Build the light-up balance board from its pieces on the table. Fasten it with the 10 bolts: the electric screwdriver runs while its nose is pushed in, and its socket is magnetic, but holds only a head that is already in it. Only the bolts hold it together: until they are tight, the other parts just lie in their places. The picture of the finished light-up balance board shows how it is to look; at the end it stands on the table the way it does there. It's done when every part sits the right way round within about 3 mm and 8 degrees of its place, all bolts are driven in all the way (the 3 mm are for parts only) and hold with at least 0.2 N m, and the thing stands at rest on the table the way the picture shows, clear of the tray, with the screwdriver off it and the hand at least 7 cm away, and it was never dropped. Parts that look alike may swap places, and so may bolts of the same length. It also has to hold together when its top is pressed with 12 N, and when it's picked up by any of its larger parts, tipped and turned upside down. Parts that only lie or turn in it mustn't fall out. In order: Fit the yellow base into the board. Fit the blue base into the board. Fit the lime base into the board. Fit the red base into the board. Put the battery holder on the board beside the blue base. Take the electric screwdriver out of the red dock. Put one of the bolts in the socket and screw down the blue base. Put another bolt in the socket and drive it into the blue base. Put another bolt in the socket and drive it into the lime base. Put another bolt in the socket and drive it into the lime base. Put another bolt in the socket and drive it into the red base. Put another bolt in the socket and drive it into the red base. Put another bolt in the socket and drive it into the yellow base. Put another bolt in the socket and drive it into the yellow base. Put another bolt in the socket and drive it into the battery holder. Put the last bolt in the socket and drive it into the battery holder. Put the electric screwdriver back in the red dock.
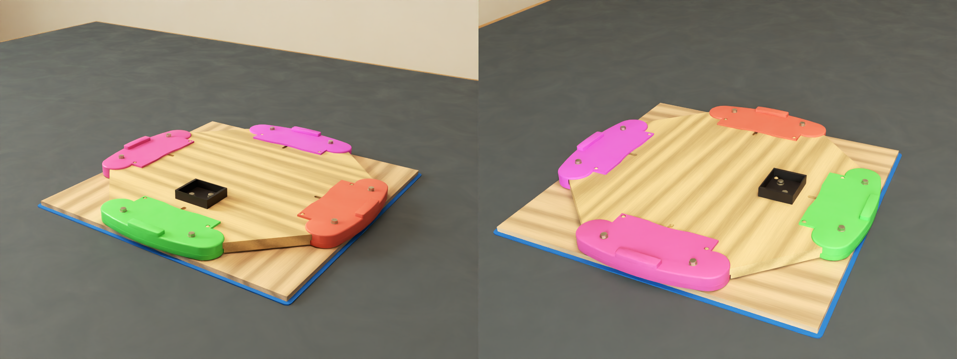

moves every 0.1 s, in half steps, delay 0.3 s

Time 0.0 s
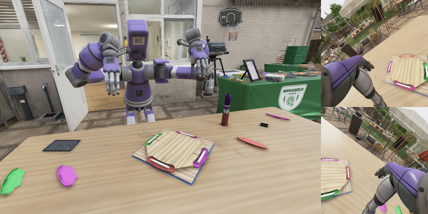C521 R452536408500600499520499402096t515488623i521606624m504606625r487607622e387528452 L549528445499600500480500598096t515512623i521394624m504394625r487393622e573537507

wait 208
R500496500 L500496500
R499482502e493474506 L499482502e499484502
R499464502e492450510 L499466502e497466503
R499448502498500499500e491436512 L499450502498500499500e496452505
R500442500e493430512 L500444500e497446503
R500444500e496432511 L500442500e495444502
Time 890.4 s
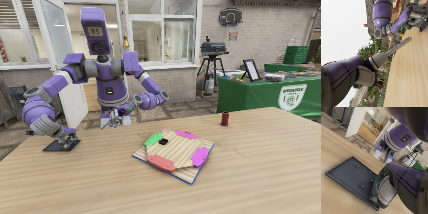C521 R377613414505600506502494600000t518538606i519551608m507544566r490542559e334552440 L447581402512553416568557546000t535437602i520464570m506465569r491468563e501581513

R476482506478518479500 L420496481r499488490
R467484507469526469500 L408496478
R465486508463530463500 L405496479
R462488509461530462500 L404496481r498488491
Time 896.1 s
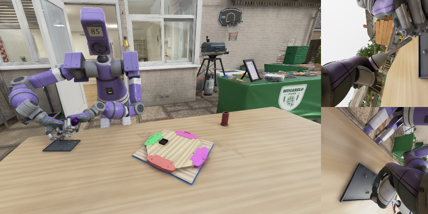C521 R364605416543569442553533578000t518538606i520550608m507544566r490542559e287542476 L393587394512554416569556546000t535437602i520464570m505465569r491468563e455596496

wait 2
Lm500490488
R502496501
R504490500
R504488500
R504490500i500497497 Lm501490488
R504494500
hold
R504500500
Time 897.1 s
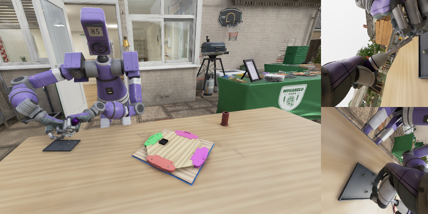C521 R365603416543569442553533578000t518538606i520550608m507544566r490542559e287542476 L393587394512554416569556546000t535437602i520464570m505465569r491468563e455596496

R503498499
R503496499
R503496499
L499500502i502493486r500488490
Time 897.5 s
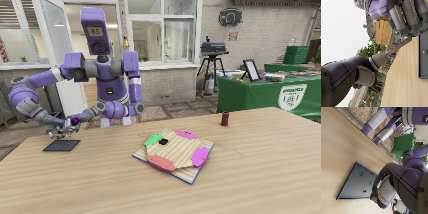C521 R365603416543569442553533578000t518538606i519551608m507544566r490542559e287542476 L393587394512554416569556546000t535437602i520464570m506465569r491468563e455596496

Lm500490488
R503498499502500501500
R503498499503502503500
Rt499502499
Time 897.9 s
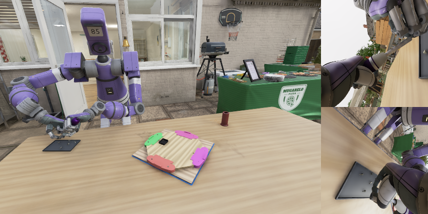C521 R366603415543569442553533578000t518538606i519551608m507544566r490542559e287542475 L394587394511554417569557546000t535437602i520464570m506465569r491468563e455596496

R502496501503502503500 Lr499488491
hold
hold
R502500501492506504500 L501502503508492496500m499490488
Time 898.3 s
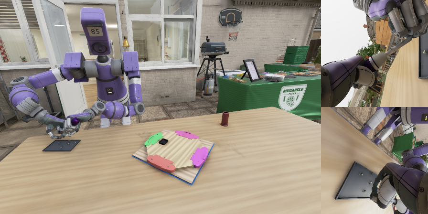C521 R366603415541571443553532578000t518538606i519551608m507544566r490542559e288542475 L394587394511554417568557546000t535437602i520464570m506465569r491468563e455596496

R502502501482516508500 L506506507518484492500r498489490
R503500503475524510500 L507506509525478490500i501492487
R503500503473524509500 L507506511527476491500e465490478
R503498503478518507500 L504504508522480493500
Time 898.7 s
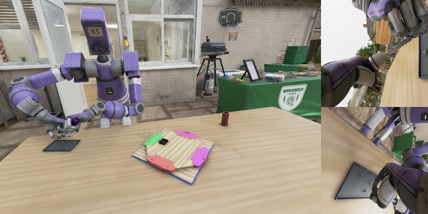C521 R366603415538570440555536576000t518538606i519551608m507544566r490542559e287541476 L394588395515557419567554550000t535437602i520464570m505465569r491468563e453595496

hold
R500500500507494498500 L498496499496504500500r499488491e522496491
R496498499522482493500 L493494495481518506500
R497498497529474490500 L491492490471524508500
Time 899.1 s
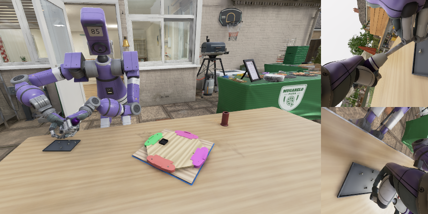C521 R366602415525561425562549561000t518538606i519551608m507544566r490542559e285540478 L396589397527567431562542566000t535437602i520464570m505465569r491468563e449594493

R499498497529472490500t499503499 L490490492471526510500m501490488
R499498497529472490500 L490488492469528510500
R499498497529472490500 L490490492471528510500
R500498496530472488500 L488490493471528510500
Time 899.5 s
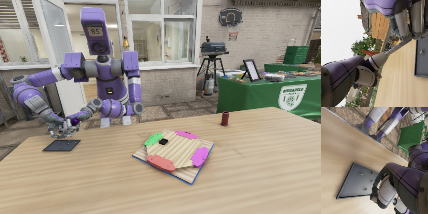C521 R366603415536570438556537574000t518538606i519551607m507544566r490542559e287542475 L394588395517558420567553552000t535437602i520464570m505465569r491468563e457594494

R501498496530472488500 L489488496471526510500
R501498498522480491500t501503498i500498500 L492490499478520507500
hold
R502500501495506502500 L502500501504494500500
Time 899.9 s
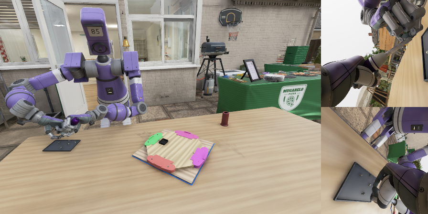C521 R366602416551577462542516589000t517538607i520550606m507544566r490542559e293547468 L391585393497539408571566526000t535437602i520464570m506465569r491468563e460596497

R503504503482516508500t500503499 L506506502519482494500e510492485
R502502505475522510500 L509506505526478493500
R502500505473524509500 L510506508531476492500
R501500503478520507500 L508506507526478495500r500489490
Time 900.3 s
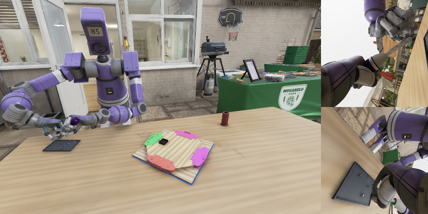C521 R366603416553578467539512591000t518539606i520549607m507544566r490542559e293547468 L391584393493535407571568521000t535437602i520464570m506465569r491468563e460595497

R502500501483514504500i500498499 L504504506518484496500
R502500501490508503500 L503502503511490498500
Lm500490488
R499502502
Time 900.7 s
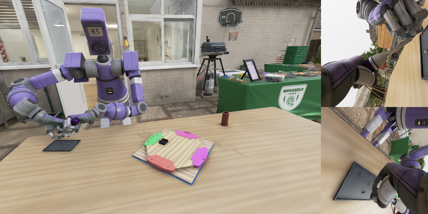C521 R366602415542573446551530581000t518539606i520549607m507544566r490542559e288543474 L393587394509551414570558542000t535437602i520464570m506465569r491468563e460594494

R495504502
R490508503
R488510504 Li501492487
R486512503 Lr499489490
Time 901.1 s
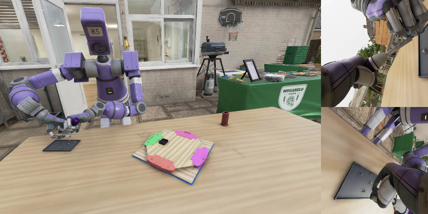C521 R366602416541572443553532579000t518539606i519549607m507544566r490542559e288543474 L394587394512553416569556545000t535437602i520464570m506465569r491468563e459594494

R485512505 Lm499490488
R488512504t500503499
R490512503
R493508502
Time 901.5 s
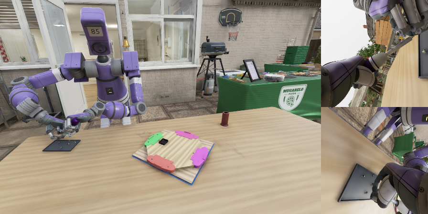C521 R363605416541572443553532579000t518539606i519549607m507544566r490542559e287542476 L394587394512553416569556545000t535437602i520464570m506465569r491468563e459594494

hold
L499498502502500501500
hold
hold
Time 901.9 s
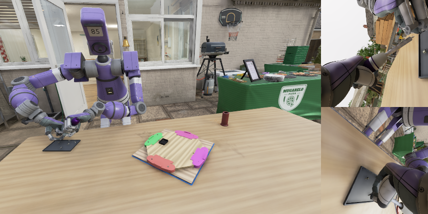C521 R362607417541572443553532579000t517539606i519550607m507544566r490542559e287542477 L394587394512553416569557546000t535437602i520464570m505465569r491468563e459594494

hold
Lm500489488
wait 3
Lr498488491
hold
Lm501490488
hold
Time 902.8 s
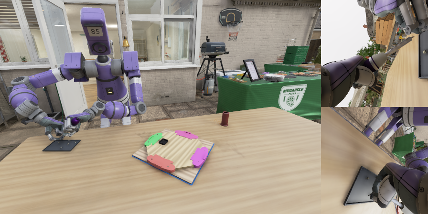C521 R362607417541572443553532579000t517539606i519550607m507544566r490542559e287542477 L393587395512554416569556546000t535437602i520464570m505465569r491468563e459594494

hold
Lr499489490
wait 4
Lm500490488r500488490
hold
hold
hold
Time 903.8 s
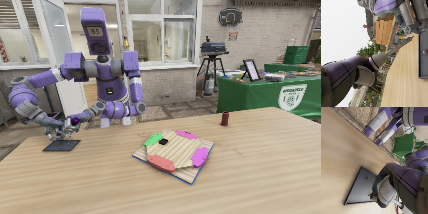C521 R362607417541572443553532579000t517539606i519550607m507544566r490542559e287542477 L394587395512554416569556546000t535437602i520464570m506465569r491468563e459594494

hold
hold
Lm499490488
hold
hold
Lr499489490
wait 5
Lm500489488
Li502492488r498488491
hold
hold
hold
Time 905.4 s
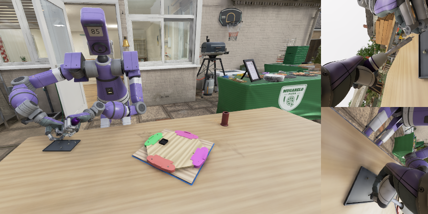C521 R362607417541572443553532579000t517539606i519550607m507544566r490542559e287542477 L394587395512554416569556546000t535437602i520464570m505465569r491468563e459594494

Lr499489490
L504496500m501490488
L510490497i501492487
L526480495
L541474494501498498500
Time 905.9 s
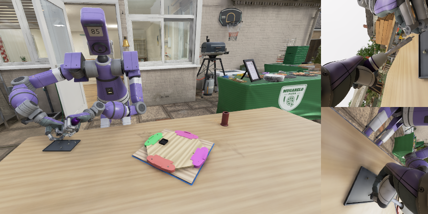C521 R362607417541572443553532579000t517539606i519550607m507544566r490542559e287542477 L394587395512554416569556546000t535437602i520464570m505465569r490468563e459594494

L563474492502494494500
L579478489504492491500e560480488
L593484490503488486500m500490488
L597488492503488486500r500488490
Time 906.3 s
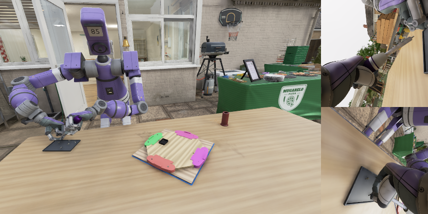C521 R362607417541572443553532579000t517539606i519550607m507544566r490542559e287542477 L400583393513553416569556546000t535437602i520464570m506465569r491468563e465592492

L603488494502486484500
L605486494502486484500e567472508
L609486494502486484500
L605488493504486484500
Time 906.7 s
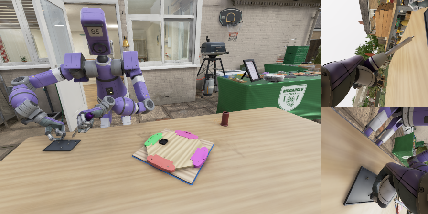C521 R362607417541572443553532579000t517539606i519550607m507544566r490542559e286542477 L419580392524553419570548552000t535437602i520464570m506465569r491468563e478588492

L602490491504486484500m499490488
L602488491502486484500
L603486492502484484500r499489490e553464513
L605486493504484484500
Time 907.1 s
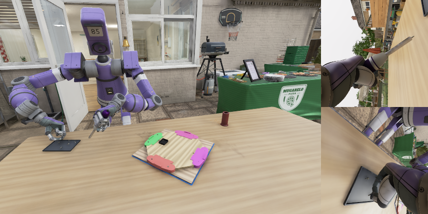C521 R362607417541572443553532579000t517539606i519550607m507544566r490542559e287542477 L442578391539550422570539560000t535437602i520464570m506465569r491468563e491582495

L605486493504486484500
L608490491504486484500
L608488491502484484500
L608488491502484484500m500490488
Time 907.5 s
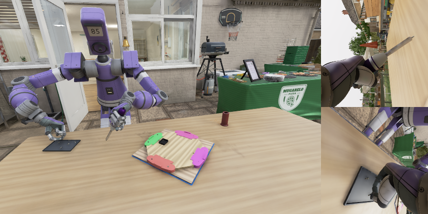C521 R362607417541572443553532579000t517539606i519550607m507544566r490542559e287542477 L464575389552545428568530567000t535437602i520464570m505465569r491468563e502574498

L605488493502486484500
L603488492504488484500r498489490
L601488493503488486500e530466511
L603490494501486485500
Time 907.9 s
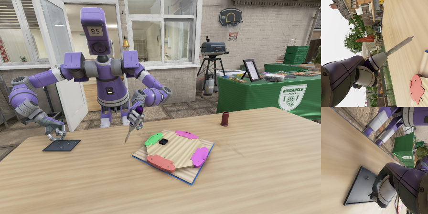C521 R362607417541572443553532579000t517539606i519550607m507544566r490542559e287542477 L487573388565539434563521574000t535437602i520464570m505465569r491468563e509568502

L607490495502486484500
L607488495502486484500
L607488495502486484500
L605490493502486484500r499488491
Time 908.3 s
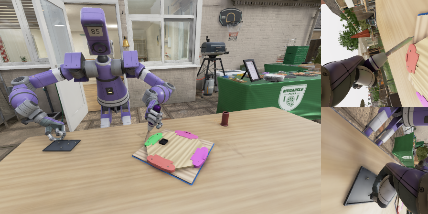C521 R362607417541572443553532579000t517539606i519550607m507544566r490542559e287542477 L509571387574531441558514580000t535437602i520464570m505465569r490468563e514563504

L606490491502486484500
L602488489502486484500e505482487
L606488491502484484500
L607488493504486484500m501490488r500489490
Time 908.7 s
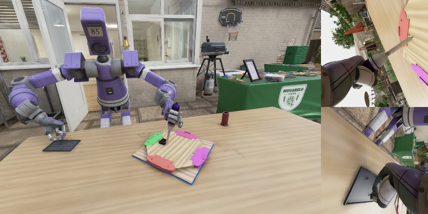C521 R362607417541572443553532579000t517539606i519550607m507544566r490542559e287542477 L529568386582523448552507585000t535437602i520464570m505465569r490468563e515560505

L599492492503488486500
L582498492502490490500
L557508496501492492500
L529518498m500490488
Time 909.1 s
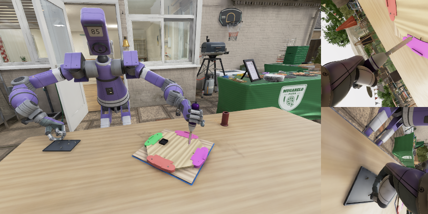C521 R362607417541572443553532579000t517539606i519550607m507544566r490542559e286542477 L554566385590512458542498591000t535437602i520464570m506465569r491468563e515556500

L508520501500498500500
L500514500
L498506499
L498504499
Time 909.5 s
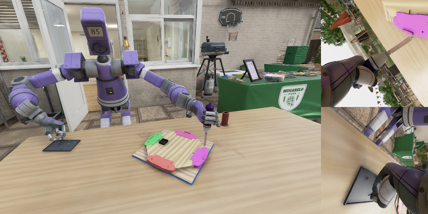C521 R362607417541572443553532579000t517539606i519550607m507544566r490542559e286542477 L565568384592508462538496592000t535437602i520464570m506465569r491468563e513558497

L500502500
L500502500m499490488r499489491
hold
L499500502
